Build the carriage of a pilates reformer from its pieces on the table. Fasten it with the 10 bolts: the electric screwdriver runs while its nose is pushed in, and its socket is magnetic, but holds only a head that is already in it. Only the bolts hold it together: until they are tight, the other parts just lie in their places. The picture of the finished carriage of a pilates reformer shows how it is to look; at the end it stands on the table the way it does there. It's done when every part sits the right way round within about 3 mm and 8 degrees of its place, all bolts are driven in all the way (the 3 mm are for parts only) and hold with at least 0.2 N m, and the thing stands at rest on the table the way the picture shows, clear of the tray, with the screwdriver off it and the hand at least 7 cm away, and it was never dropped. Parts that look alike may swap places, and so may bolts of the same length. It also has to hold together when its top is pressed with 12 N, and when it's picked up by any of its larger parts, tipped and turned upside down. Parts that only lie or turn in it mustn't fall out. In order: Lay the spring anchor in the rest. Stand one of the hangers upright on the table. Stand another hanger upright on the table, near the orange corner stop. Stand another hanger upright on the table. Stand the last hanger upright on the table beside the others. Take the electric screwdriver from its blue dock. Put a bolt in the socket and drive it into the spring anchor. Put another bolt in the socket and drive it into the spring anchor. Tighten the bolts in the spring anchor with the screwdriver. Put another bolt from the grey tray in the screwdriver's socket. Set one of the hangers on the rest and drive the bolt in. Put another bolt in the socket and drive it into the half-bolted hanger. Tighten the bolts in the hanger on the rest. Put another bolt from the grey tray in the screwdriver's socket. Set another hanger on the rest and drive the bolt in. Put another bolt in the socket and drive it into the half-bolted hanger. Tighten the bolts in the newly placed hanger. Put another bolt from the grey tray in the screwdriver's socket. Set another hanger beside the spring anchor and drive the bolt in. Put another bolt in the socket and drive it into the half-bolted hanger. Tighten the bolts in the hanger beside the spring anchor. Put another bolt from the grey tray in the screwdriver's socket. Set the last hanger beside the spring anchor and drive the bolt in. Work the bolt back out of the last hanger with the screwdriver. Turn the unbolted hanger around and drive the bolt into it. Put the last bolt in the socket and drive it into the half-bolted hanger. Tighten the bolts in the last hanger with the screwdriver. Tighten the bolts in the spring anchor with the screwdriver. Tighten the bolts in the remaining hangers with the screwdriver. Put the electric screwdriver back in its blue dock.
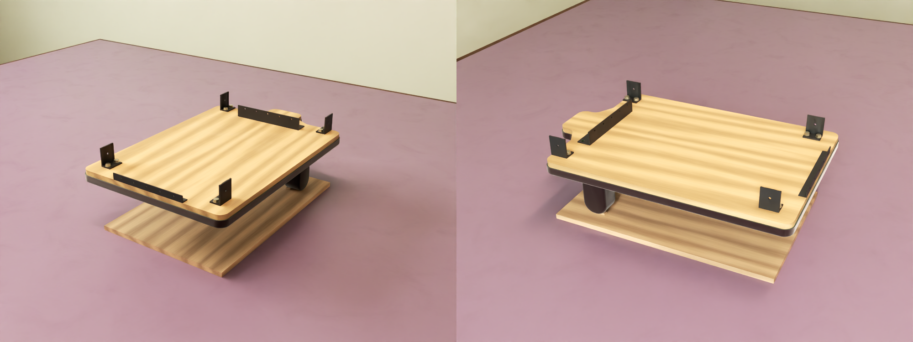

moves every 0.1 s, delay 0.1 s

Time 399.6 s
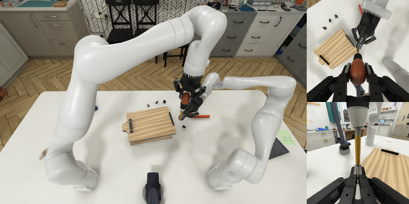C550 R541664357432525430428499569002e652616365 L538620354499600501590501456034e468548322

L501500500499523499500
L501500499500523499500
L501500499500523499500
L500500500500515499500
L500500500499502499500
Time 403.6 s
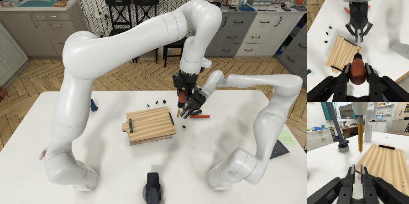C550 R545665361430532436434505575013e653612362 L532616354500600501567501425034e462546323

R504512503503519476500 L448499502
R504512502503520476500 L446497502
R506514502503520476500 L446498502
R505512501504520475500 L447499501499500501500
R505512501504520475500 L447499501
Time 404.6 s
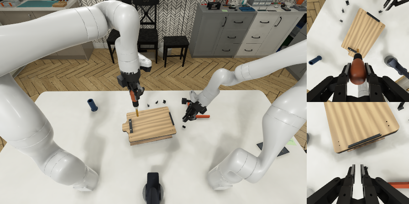C550 R550677363459590485513522597013e625551337 L478617357501600500567500425034e424530300

R503506501503512484500 L478499501
R502504501502509488500 L490499501
R502502500502507491504 L497499500
R502503499502506492500
R501504499501506491500
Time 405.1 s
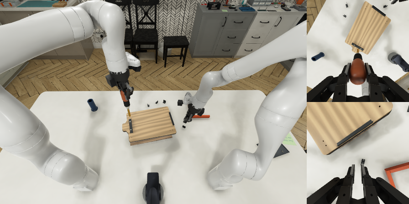C550 R551680363477597494533514593015e601540332 L469617357500600500567500425034e421529295

R501506500501507490497
R502507501502508489500
R502508501502508489500
R502508501502508490500
R501512501501505493500
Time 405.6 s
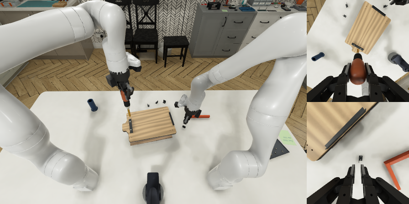C550 R552684363496600498549504587014e586538331 L470617357500600500567500425034e421529295

R500515500
R500510500
hold
R500500500
hold
hold
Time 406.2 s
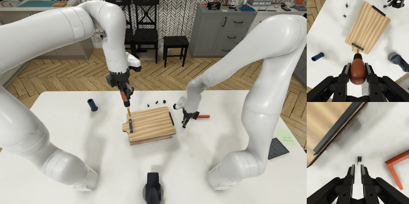C550 R552688363500600499551501586014e579540335 L470617357500600500567500425034e421529295

hold
hold
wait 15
R500501500
R499508500500501500500
R499516500500502499500
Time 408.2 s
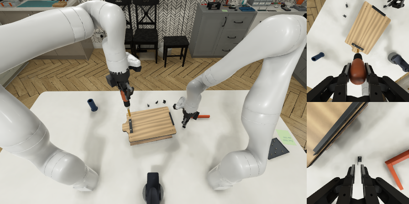C550 R552688363500600499551501586014e579540335 L470617357500600500567500425034e421529295

R500519500
R500517501500501500500
R500513500
R500508500
R500504500
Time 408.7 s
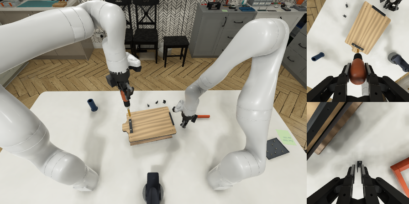C550 R552697364501600498553501585014e574545342 L470617357500600500567500425034e421529295

R501504500
R500503500
hold
hold
R500500500501500500486
